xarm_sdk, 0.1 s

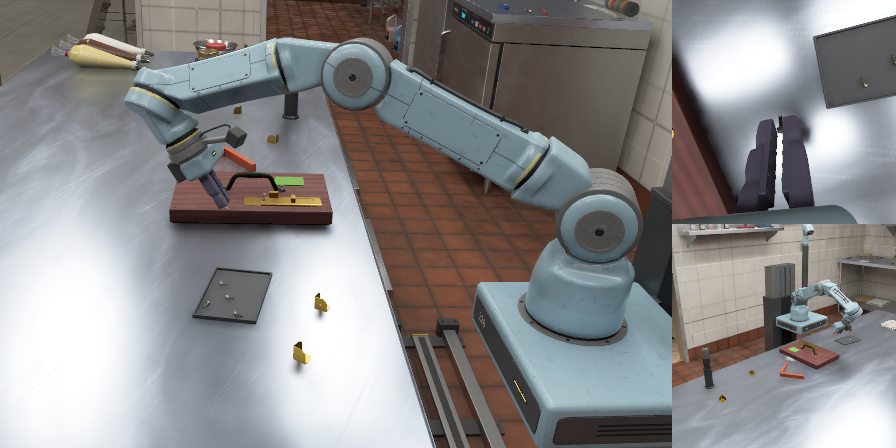R 613 -201 110, -52 11 -84, 21 98 0, 6. Base. Camera 570 882 586, -13 -89 -43, -99 11 7
arm.set_servo_cartesian([613.3, -201.0, 110.2, -179.9, -32.4, 167.7])
arm.set_gripper_position(72)
base.move(0.0, 0.0, 0.0)

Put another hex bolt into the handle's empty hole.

arm.set_servo_cartesian([613.5, -219.1, 116.0, -180.2, -28.3, 159.4])
arm.set_gripper_position(2)
